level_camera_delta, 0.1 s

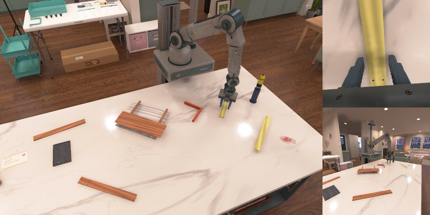R 416 1028 1046, -1 100 0, 91 1 -41, 42. Base. Camera 1047, -1 70 71, 100 1 0

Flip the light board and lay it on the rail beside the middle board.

R500504500500500500500 B500500500
